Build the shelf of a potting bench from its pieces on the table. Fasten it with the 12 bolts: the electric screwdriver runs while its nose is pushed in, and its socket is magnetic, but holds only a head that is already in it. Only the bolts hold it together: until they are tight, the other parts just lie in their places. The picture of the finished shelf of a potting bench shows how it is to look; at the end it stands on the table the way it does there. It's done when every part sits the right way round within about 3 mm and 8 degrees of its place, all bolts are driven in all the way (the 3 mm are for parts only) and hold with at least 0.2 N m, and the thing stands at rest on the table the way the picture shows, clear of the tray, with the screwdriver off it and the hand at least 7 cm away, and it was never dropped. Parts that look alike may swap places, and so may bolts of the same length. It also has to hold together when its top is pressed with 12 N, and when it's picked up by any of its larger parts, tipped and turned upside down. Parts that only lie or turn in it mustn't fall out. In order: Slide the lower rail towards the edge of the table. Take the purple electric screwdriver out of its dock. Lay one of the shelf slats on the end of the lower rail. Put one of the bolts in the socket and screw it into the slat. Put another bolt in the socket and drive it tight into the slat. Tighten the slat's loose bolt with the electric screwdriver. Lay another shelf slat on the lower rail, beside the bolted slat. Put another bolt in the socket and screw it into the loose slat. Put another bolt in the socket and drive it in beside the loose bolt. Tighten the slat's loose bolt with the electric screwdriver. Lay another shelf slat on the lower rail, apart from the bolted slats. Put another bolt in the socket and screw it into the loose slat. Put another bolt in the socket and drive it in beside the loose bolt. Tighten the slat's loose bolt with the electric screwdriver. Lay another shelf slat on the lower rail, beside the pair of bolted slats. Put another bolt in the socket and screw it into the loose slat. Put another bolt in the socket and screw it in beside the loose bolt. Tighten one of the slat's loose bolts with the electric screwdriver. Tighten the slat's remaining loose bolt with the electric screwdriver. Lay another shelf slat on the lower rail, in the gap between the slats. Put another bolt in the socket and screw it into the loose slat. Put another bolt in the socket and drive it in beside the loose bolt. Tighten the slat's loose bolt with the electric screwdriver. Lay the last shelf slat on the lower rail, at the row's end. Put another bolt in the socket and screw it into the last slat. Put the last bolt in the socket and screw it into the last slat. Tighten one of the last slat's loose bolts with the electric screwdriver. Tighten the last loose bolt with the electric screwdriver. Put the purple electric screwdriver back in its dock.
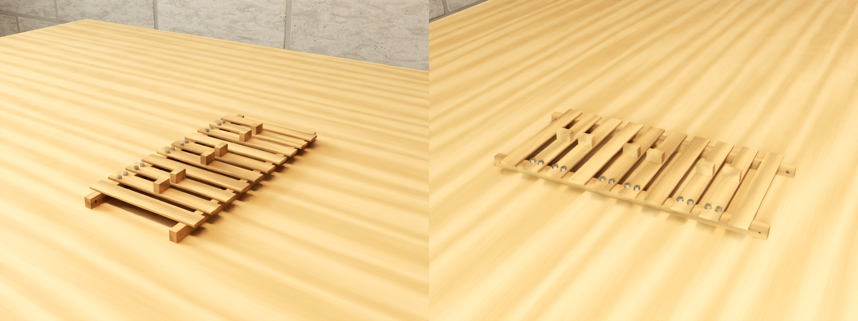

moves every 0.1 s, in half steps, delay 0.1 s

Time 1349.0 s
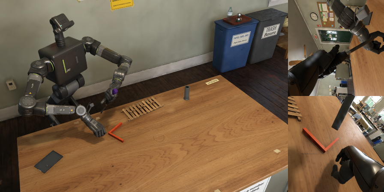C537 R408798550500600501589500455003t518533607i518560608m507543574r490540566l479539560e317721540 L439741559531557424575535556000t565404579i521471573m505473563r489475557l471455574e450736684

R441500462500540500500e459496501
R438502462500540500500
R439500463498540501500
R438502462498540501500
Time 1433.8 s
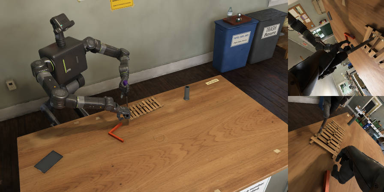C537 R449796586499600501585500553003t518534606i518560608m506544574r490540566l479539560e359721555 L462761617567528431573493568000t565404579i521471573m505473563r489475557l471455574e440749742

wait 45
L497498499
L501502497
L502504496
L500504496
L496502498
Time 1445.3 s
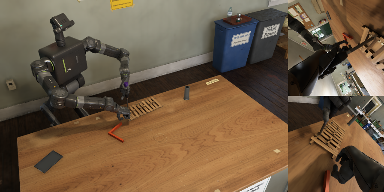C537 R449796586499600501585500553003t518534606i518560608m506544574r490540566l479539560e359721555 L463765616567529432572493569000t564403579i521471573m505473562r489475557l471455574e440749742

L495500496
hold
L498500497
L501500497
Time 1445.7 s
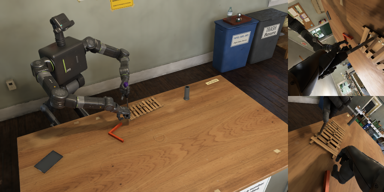C537 R449796586499600501585500553003t518534606i518560608m506544574r490540566l479539560e359721555 L462765616567529432572493569000t564404579i521471573m505473562r489475557l471455574e440750741

L503500501
L502500503
L499498505
L495496503
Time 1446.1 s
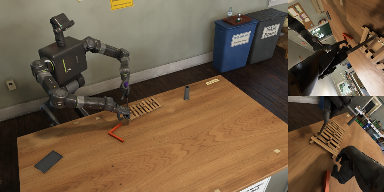C537 R449796586499600501585500553003t518534606i518560608m506544574r490540566l479539560e359721555 L463765616567529432572493569000t564403579i521471573m505473562r489475557l471455574e440749741

L493496500
L492498498
L496498498
L501498497
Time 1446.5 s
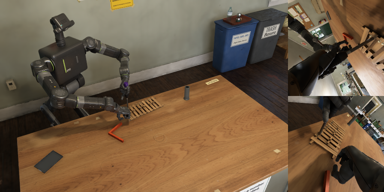C537 R449796586499600501585500553003t518534606i518560608m506544574r490540566l479539560e359721555 L462765616567529432572493569000t565404579i521471573m505473562r489475557l471455574e440750741

L502502496
L501506497
L499508498
L497508499
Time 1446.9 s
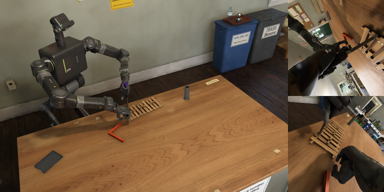C537 R449796586499600501585500553003t518534606i518560608m506544574r490540566l479539560e359721555 L463765616567529432572493569000t564404579i521471573m505473562r489475557l471455574e440750741

L497508499
hold
hold
hold
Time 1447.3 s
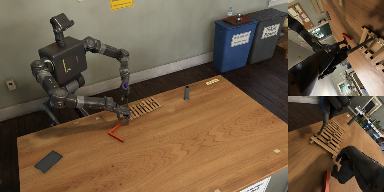C537 R449796586499600501585500553003t518534606i518560608m506544574r490540566l479539560e359721555 L463766616567529432572493569000t564404579i521471573m505473562r489475557l471455574e440750741

L498506501
hold
hold
hold
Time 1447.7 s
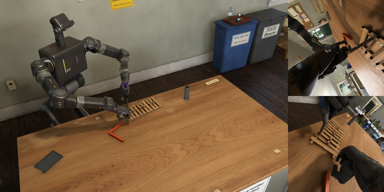C537 R449796586499600501585500553003t518534606i518560608m506544574r490540566l479539560e359721555 L463766616567529432572493569000t564403579i521471573m505473562r489475557l471455574e440750741

hold
L497504499
L497500499
L497498499
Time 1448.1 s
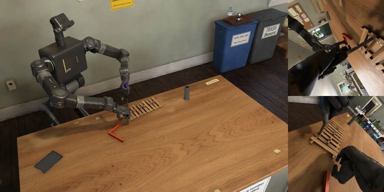C537 R449796586499600501585500553003t518534606i518560608m506544574r490540566l479539560e359721555 L463766616567529432572493569000t564403579i521471573m505473562r489475557l471455574e440750741

L497498499
L498498501
hold
hold
hold
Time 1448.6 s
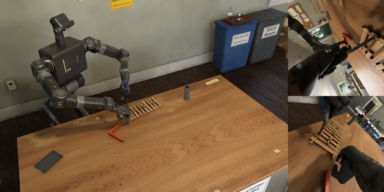C537 R449796586499600501585500553003t518534606i518560608m506544574r490540566l479539560e359721555 L463765616567529432572493569000t564403579i521471573m505473562r489475557l471455574e440750741

hold
hold
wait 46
L499500498
L505500497502500503500
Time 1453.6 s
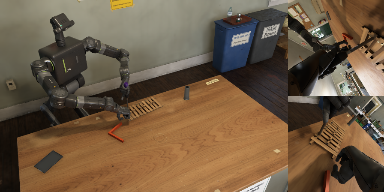C537 R449796586499600501585500553003t518534606i518560608m506544574r490540566l479539560e359721555 L463765616567529432572493569000t564403579i521471573m505473562r489475557l471455574e440750741

L510502494503500510500
L522506490506500518500
L531510486509500523500e531466477
L538514485512500528500
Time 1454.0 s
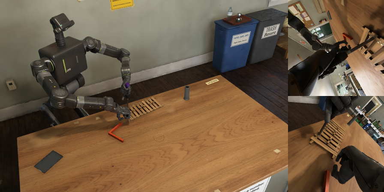C537 R449796586499600501585500553003t518534606i518560608m506544574r490540566l479539560e359721555 L465766615565535433573496568000t564404579i521471573m505473562r489475557l471455574e442748739

L538516485513500530500
L534520483513500530500
L531522482513500530500
L529524483513500530500
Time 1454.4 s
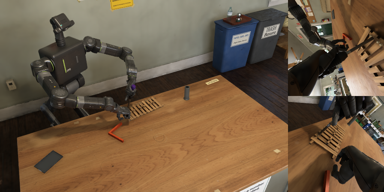C537 R449796586499600501585500553003t518534606i518560608m506544574r490540566l479539560e359721555 L472770612556554437573505569000t564403579i521471573m505473562r489475557l471455574e448743733

L529524486511500526500
L522520490508500521500
L515510494505500513500
L505498497
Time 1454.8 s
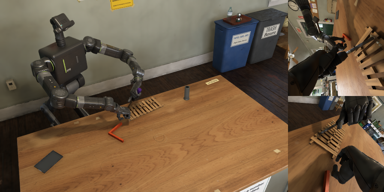C537 R449796586499600501585500553003t518534606i518560608m506544574r490540566l479539560e359721555 L477775610544568442571514569000t564403579i521471573m505473562r489475557l471455574e449743725

L499484498
L497466499
L499456498
L499456498
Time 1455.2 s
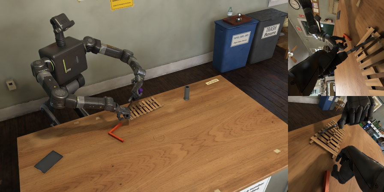C537 R449796586499600501585500553003t518534606i518560608m506544574r490540566l479539560e359721555 L478774609542570442571515569000t565404579i521471573m505473562r489475557l471455574e450743724

L496466500
L496478500
L496488500
hold
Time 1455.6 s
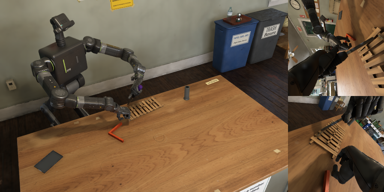C537 R449796586499600501585500553003t518534606i518560608m506544574r490540566l479539560e359721555 L478768609543570442571514569000t565404579i521471573m505473562r489475557l471455574e451740725

hold
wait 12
Rt500498503i499503504
Rt500489512i497515514
Rt500472518i496532517
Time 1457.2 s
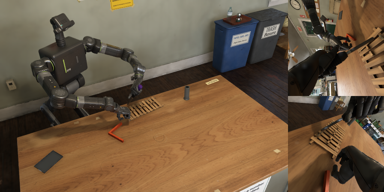C537 R449796586499600501585500553005t518533608i518562611m506544574r490540566l479539560e359721555 L478768609543570442571514569000t565404579i521471573m505473562r489475557l471455574e451740724

Rt499462514i497537511
Rt499465505i500529501
Rt498480499
Rt498491498
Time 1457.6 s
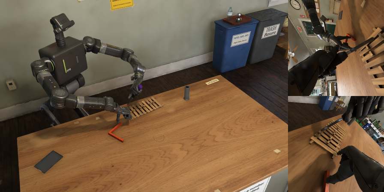C537 R449796586499600501585500553065t517493624i514602625m506544574r490540566l479539560e359721555 L478768609543570442571514569000t565404579i521471573m505473562r489475557l471455574e451740724

hold
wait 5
R498492501500502500500t500504501i500497500 L504496502
R499478505500508500500t500505501 L518498511
R501458509499516498500t500508501i500494500 L539498519
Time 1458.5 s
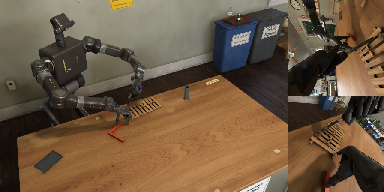C537 R449796586499600501585500552069t515488623i515600625m506544574r490540566l479539560e359721555 L478768609543570442571514569000t565404579i521471573m505473562r489475557l471455574e451740724

R502434511499526498500t500512501i500494499 L565496532
R503418512500532500500t500513500 L583494540
R504414514500536500500t500512500e505418501 L591494542
R504418519500540500500t500511500i500495499 L587494538
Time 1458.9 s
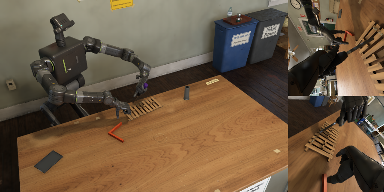C537 R450785588500600500592500538050t515501625i515589627m506544574r490540566l479539560e359710553 L490768614542570442571515569000t565404579i521471573m505473562r489475557l471455574e452740724

R505426520500540500500t500512500i500490500 L567494528
R503438521501540502500t500511500i500489500 L543496519
R504448519501540502500t500510500i500489500
R503458517502540499500t500509500i500488500e518464519
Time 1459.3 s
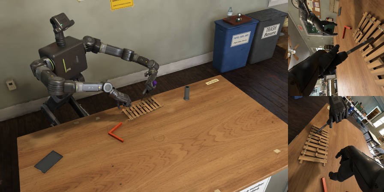C537 R451770592500600500599500513032t515515625i515581626m506544574r490540566l479539560e361697555 L504768620542570442571515569000t565404579i521471573m505473562r489475557l471455574e453738720

R505466516501540497500t500508500i500487500 L496494500
R505474516500540500500t500508500i500494500
R506482518500540500500t500503500i500495500 L498494501
R504494519500540500500
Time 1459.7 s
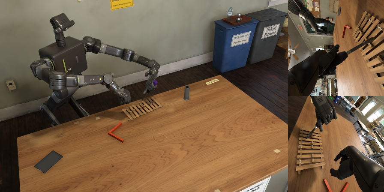C537 R452764595500600501599500486016t515525625i515567626m506544574r490540566l479539560e364691559 L505767621542569442571514569000t565404579i521471573m505473562r489475557l471455574e453738720

R504504519500540500500t500503499i500493499m500500499r500500499l500500499
R505514516500538500500t500502500i500499500m500499500l500501500e536504534
R506524515500540500500
R508532514500540500500i500502500m500500501l500500501
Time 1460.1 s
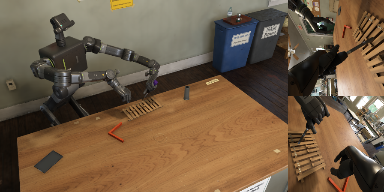C537 R454764599500600501591500460010t515528624i515563625m506544574r490540566l479539559e370691564 L505767621543570442571514569000t565404579i521471573m505473562r489475557l471455574e453738720

R507542517500540500500
R507552517498538501500
R507562519500538500500
R507568519500538500500e537566548
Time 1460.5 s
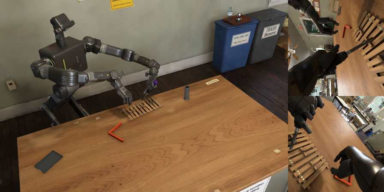C537 R456773602500600501577500437011t515528625i515565625m506544575r490540566l479539560e377696572 L505767621543570442571514569000t565404579i521471573m505473562r489475557l471455574e453738720

R503574517499538498500e530586543
R502572515499534498500e520594539
R500558512500526500500e511584531
R500536507500518500500
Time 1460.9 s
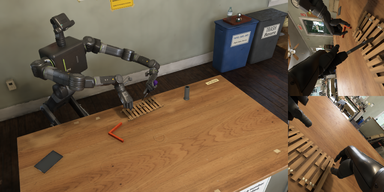C537 R457787606500600501559500419011t515528625i515565625m506544575r490540566l479539560e383711580 L505768621542570442571514569000t565404579i521471573m505473562r489475557l471455574e453738720

R498516504e503532512
R497504502
hold
hold
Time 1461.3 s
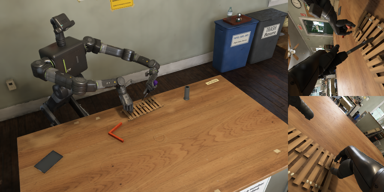C537 R458792607500600500552500415011t515528625i515565625m506544575r490540566l479539560e384719583 L505768621543570442571514569000t565404579i521471573m505473562r489475557l471455574e453738720

hold
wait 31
R498502508500502500500
R501508518500504500500e505530520
R502516524500506500500
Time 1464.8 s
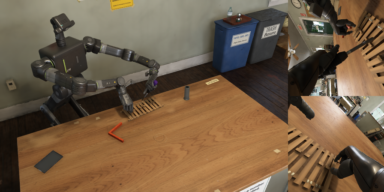C537 R458793608500600500552500414011t515528625i515565625m506544575r490540566l479539560e384719583 L505767621543570442571514569000t565404579i521471573m505473562r489475557l471455574e453738720

R501518518e502538524
R500518512499504498500
R496518505e495530512
R496512500
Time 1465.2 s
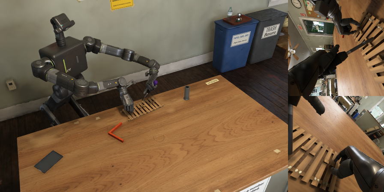C537 R459797611500600500549500413011t515528625i515565625m506544575r490540566l479539560e384726587 L505767621543569442571514569000t565404579i521471573m505473562r489475557l471455574e453738720

hold
R497500499
Rt500502500i500499500
Rt500506500i500495500
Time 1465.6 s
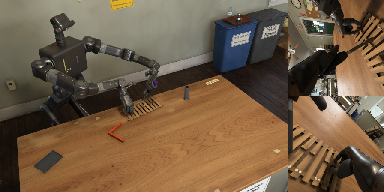C537 R458798611500600500549500413011t515528625i515565625m506544575r490540566l479539560e384728588 L505767621543570442571514569000t565404579i521471573m505473562r489475557l471455574e453738720

hold
Rt499506500i500495500
Rt500505500i501495500
Rt500504499i501496499m500500499l500500499
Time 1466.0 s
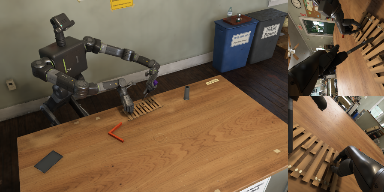C537 R458798611500600500549500413002t515535625i516559626m506544575r490540566l479539560e384729588 L505768621543570442571514569000t565404579i521471573m505473562r489475557l471455574e453738720

Rt501506498i501494498m500500497r500501498l500500497
Rr500500497l501500497
Rt500506499i500495499m500500497r500500497
Rm500500497r500500497l501501497
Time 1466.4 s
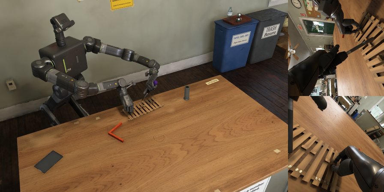C537 R458798612500600500549500413000t515537624i516556625m506544572r490540563l479539557e384729588 L505767621543570442571514569000t565404579i521471573m505473562r489475557l471455574e453738720

Rm500500497r500500497
Rm500500497
Rm500500497r500501498l500501498
Rt501505498
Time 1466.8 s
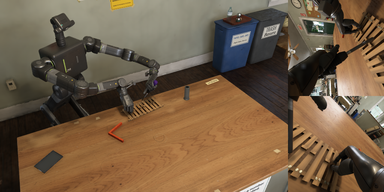C537 R458798612500600500549500413000t515537625i516556625m506544569r490540560l479540555e384728588 L505767621543570442571514569000t565404579i521471573m505473562r489475557l471455574e453738720

Rt500504498i500497499
Rl500500501
Rt500505498i501496498
hold
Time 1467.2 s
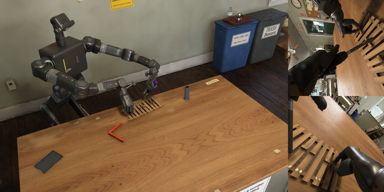C537 R458798611500600500549500413000t515537624i516556625m506544567r490541559l479541554e384729588 L505767621543570442571514569000t565404579i521471573m505473562r489475557l471455574e453738720

Rt501506499i501495499
Rl500500499
hold
Rt500506498
